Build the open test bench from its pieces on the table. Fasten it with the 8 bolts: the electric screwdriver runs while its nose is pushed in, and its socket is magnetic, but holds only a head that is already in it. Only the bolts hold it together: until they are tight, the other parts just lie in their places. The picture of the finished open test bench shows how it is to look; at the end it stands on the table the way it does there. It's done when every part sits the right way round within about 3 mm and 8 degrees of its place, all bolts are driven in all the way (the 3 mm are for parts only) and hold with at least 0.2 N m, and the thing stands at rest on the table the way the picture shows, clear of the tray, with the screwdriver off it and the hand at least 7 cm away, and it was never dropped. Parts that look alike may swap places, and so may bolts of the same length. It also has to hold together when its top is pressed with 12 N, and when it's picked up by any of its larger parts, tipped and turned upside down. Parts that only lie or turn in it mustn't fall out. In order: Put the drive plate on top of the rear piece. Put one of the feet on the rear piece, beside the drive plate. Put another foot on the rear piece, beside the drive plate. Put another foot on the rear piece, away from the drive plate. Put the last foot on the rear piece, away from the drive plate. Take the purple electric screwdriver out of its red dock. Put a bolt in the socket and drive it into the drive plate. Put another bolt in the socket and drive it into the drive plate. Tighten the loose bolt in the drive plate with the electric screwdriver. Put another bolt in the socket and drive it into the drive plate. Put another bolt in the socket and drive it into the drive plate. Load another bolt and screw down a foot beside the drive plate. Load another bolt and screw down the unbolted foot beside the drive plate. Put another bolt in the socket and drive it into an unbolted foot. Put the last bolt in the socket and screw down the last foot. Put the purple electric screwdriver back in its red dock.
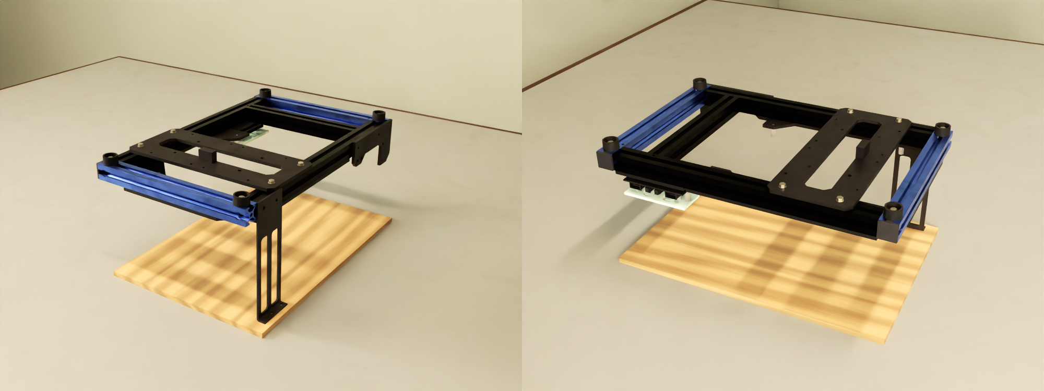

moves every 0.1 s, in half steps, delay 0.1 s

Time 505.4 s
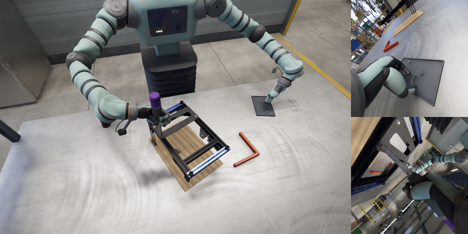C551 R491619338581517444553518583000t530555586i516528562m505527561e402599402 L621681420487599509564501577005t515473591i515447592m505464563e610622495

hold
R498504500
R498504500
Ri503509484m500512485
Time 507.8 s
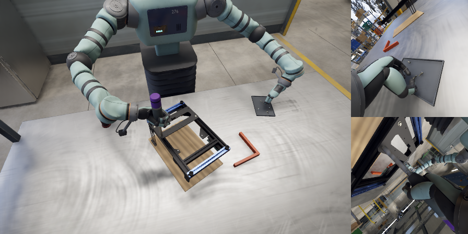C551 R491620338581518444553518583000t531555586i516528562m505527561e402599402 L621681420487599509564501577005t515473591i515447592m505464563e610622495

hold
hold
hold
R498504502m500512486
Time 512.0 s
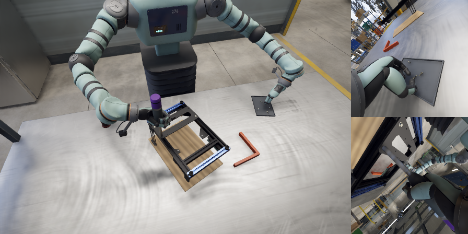C551 R491620338581518444553518583000t531555585i516528562m504527561e403602403 L621681420487599509564501577005t515473591i515447592m505464563e610622495

R495472503
R497480505
Rm500512485
hold
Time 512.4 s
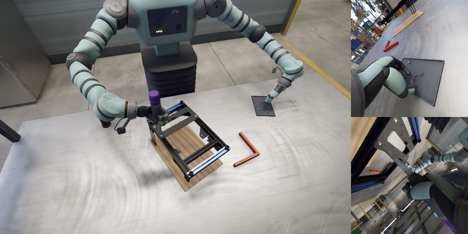C551 R490616339581517444553518583000t531555585i516528562m505527561e401600403 L621681420487599509564501577005t515473591i515447592m505464563e610622495

hold
hold
hold
hold
L498496502
hold
hold
hold
hold
hold
hold
hold
hold
Rt497504498
hold
hold
hold
hold
hold
hold
Rt498504498
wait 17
Rm500512486
hold
Ri501509484
hold
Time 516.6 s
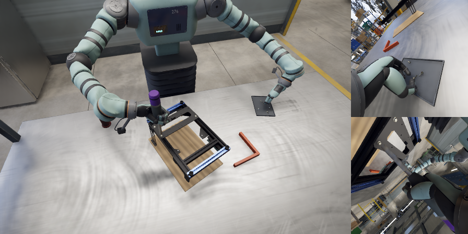C551 R490616338581517444553518583000t531555585i516528562m505527561e401600403 L621681420487599509564501577005t515473591i515447592m505464563e610622495

hold
hold
hold
hold
Ri502509484
Rm501512485
hold
hold
Rm500512485
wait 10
Rm499512485
hold
hold
hold
Ri502509483
hold
hold
Rm501512484
hold
hold
hold
hold
hold
hold
hold
hold
Rm500512485
hold
L497498503
L495498505
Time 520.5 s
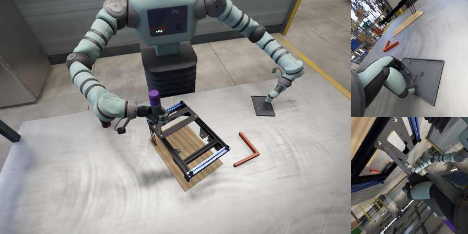C551 R490616338581517444553518583000t531555586i516528562m505527561e401600403 L621681420487599509564501577005t515473591i515447592m505464563e610622495

L494500508
L492502508500502500500
L490502508
Ri503509484 L490502508
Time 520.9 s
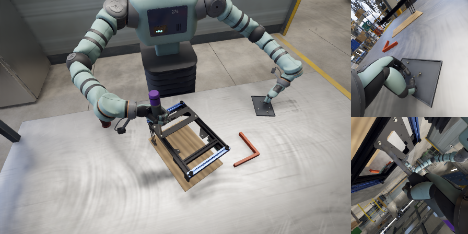C551 R490616339581517444553518583000t531555586i516528562m505527561e401600403 L620682421487599509564501577005t515473591i515447592m505464563e610622496

L492502508500502500500
L491504506
Rm499512485 L491504506
Rt498504498i502509484 L493504506
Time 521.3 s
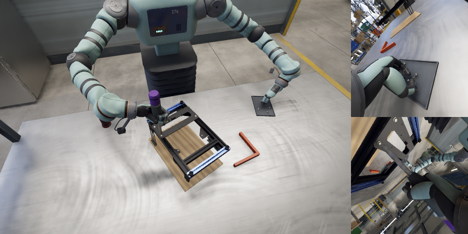C551 R490616339581517444553518583000t531555585i517528562m505527561e401600403 L619684423487599509565501576005t515473591i515447592m505464563e610623498

L495506505
L497506503
Rm500512485 L498504502
L498502502
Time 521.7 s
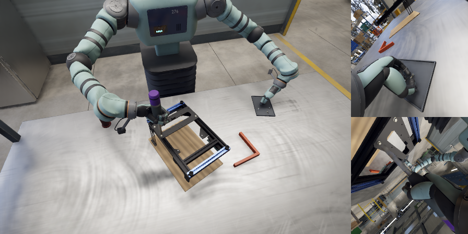C551 R490616339581517444553518583000t531555586i517528562m504527561e401600403 L618686423487599509565501576005t515473591i515447592m505464563e609624498

Rt498504497 L498504502
L498496502
Lt500501501
hold
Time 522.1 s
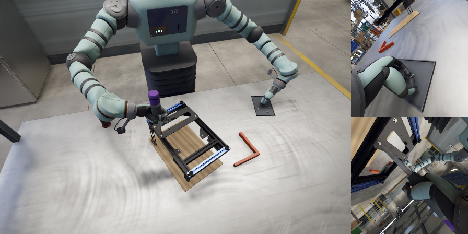C551 R490616339581517444553518583000t531555585i517528562m504527561e402600403 L618686423487599509565501576005t515473590i515448591m505464563e609624498

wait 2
Rm501512485
Ri501509484 Lt499501500
Rt498504499
hold
Rm500512485
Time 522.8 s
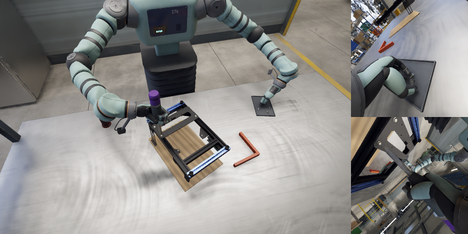C551 R490616338581517444553518583000t531555586i516528562m505527561e401600403 L618686423487599509565501576006t514474590i515447592m505464563e609624498

Rt497504498
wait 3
Lt500499500i500501500
L497498503
Ri502509484 L496500501t501497499i501503499m500500499
L496502501t501495498i501505498m500500497
L497502503t501494498i501505498
Rm499512485 Lm500500497
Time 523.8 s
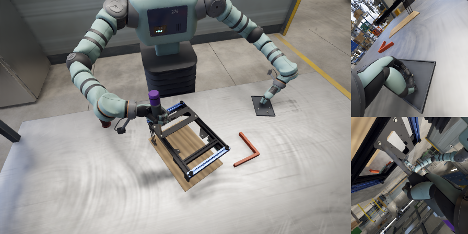C551 R490616339581517444553518583000t531555586i516528562m505527561e401600403 L617686423487599509565501576002t515471589i516450590m505464561e609624498

Li500503499m500500497
Rt498504497 Lt500498500
Rm500512485 Lt500498500i500502500m500500497
Lt500498500i500502500
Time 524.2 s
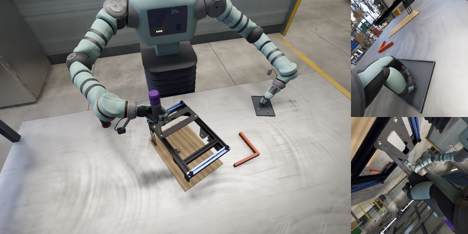C551 R490616339581517444553518583000t531555586i516528562m504527561e401600403 L617686423487599509565501576000t515467588i516454589m505464557e609624498

Lt500497500i500503500m500500497
hold
Lt500496499i500503499m500499498
Li501504499
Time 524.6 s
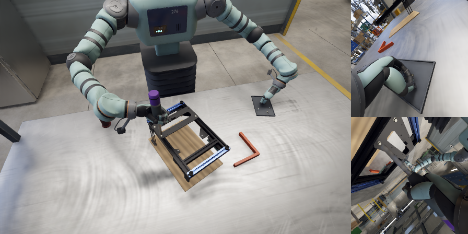C551 R490616339581517444553518583000t531555585i516528562m504527561e402600403 L617686423487599509565501576000t515466589i516455590m505464554e609624498

Lm500499499
Rm501512485
Li500504498
hold
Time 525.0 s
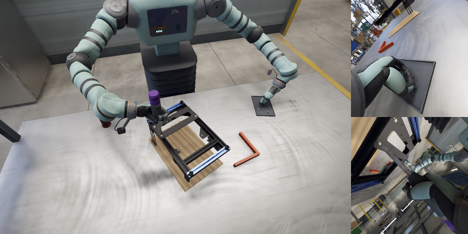C551 R490616339581517444553518583000t531555585i516528562m504527561e402600403 L617686423487599509565501576000t515466589i516455590m505462553e609624498

Lt500498499i500501499m500500501
Lt500498500m500500502
Rm500512485
Lm500500502
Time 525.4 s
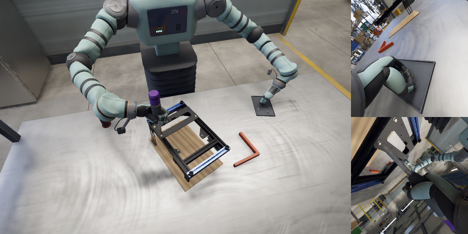C551 R490616339581517444553518583000t531555585i516528562m505527561e402600403 L617686423487599509565501576000t515466589i516455590m505463554e609624498

Lt500499500
hold
L498496502
L498484502t500498499i500503499
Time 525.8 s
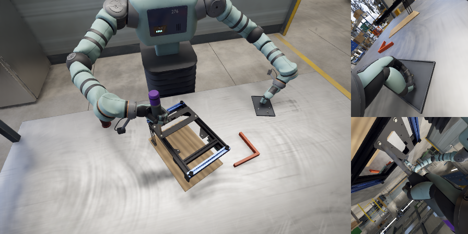C551 R490616339581517444553518583000t531555585i516528562m505527561e402600403 L617686423487599509565501576000t515466589i516455590m505463556e609624498

L500476500m500500499
L500482502t500498499i500502499
Lt500498500
hold
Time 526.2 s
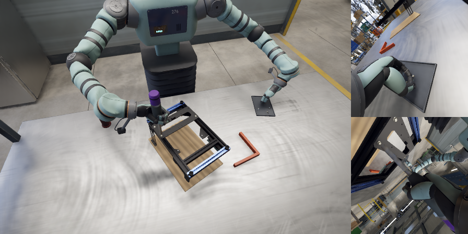C551 R491616339581517444553518583000t531555585i516528562m505527561e401600403 L618683423487599509565501576000t515466589i516455590m505463555e610623499

hold
Rm499512485 Li500502499
Rt497503498 Lm500500501
hold
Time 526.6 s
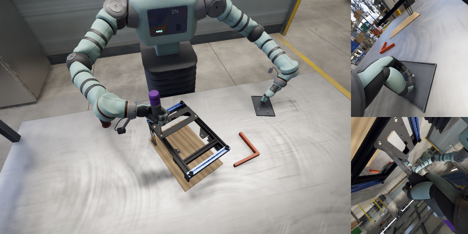C551 R490616338581517444553518583000t531555585i516528562m504527561e401600403 L618683423487599509565501576000t515466590i516455591m505463555e610623499

R497494503 L496494501
R497490503i503509484 L495488497500496502500
R497486503t498503499 L492484494501488506500
R497482503 L488484492500480508500
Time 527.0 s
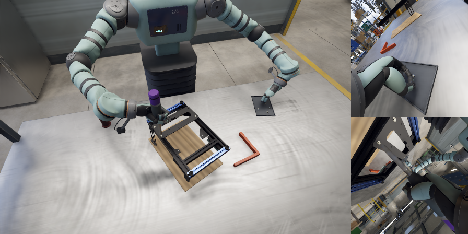C551 R490616339581517444553518583000t530555585i516528562m504527561e401600403 L617682423486599509563502577000t515466590i516455591m505463555e610622499

R497478505502500498500m501512485 L483482489500474508500
R495476507503502497500i502509484 L479480486502472510500i500502499
R492476510507502494500 L476478483500472510500
R491476514508502492500t498504498 L471478482500472510500
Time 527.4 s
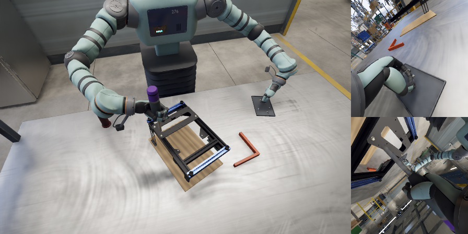C551 R490612339581516444554516583000t531554586i517528562m505527561e400599403 L613679420477597507547505588000t515466590i516455591m505463555e610622502

R489478517510502490500 L465478479499472513500
R488480519511504485500 L462476476498472511500
R489486523513504483500 L457474473498472511500
R487486525513504483500 L450474470496472511500
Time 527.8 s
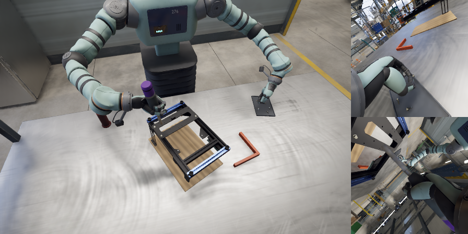C551 R488608343581513443557504582000t531554586i517528562m505527561e396600405 L605674414469595501526508596000t515466590i516455591m505463555e610622504

R487488525513504485500 L446474469496472511500
R487490525513504485500 L442472470496472511500
R489492525515504482500 L441474472496474509500
R489494523513504483500 L441474472496474509500
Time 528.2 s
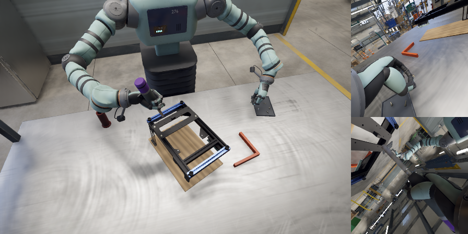C551 R485607348580508441560488579000t531554586i517528562m505527561e391605410 L592669407462592492504511599000t515466590i516455591m505463555e610622505

R487494523513504483500 L439476475496474509500e481530490
R487496523515504482500m499512486 L436476478494476510500
R487498525515504484500t498505497 L434476480494476508500
R489498525513504485500 L433476482495476507500
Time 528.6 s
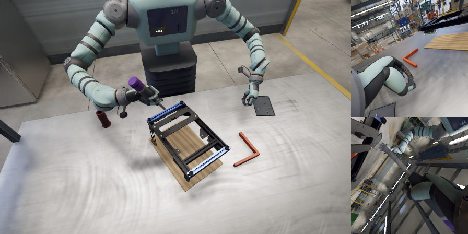C551 R482607352579504439560472575000t531554586i517528562m504527561e388612415 L578664401459589481485514598000t515466590i516455591m505463555e606627504

R489500525513504483500 L431476487494476508500
R489502525513504483500m500512485 L430478491494478508500
R489502523513504483500 L429478493494478508500
R489502525513504483500i501509484 L428480498493478506500
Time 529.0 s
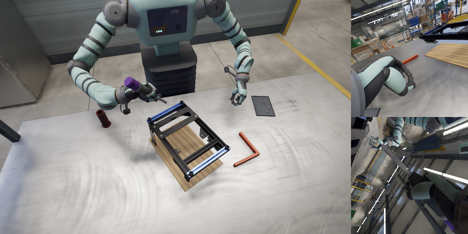C551 R480608357577501437558459570000t531555585i517528562m504527561e386619422 L565660398458586472469516594000t515466590i516455591m505463555e596639501

R487504525513506485500 L427480502495478505500
R489506525515506484500 L426482506495478505500
R491508525515504484500 L426484508493480504500i500502500
R491508525513504483500i502509484 L426484510495484503500
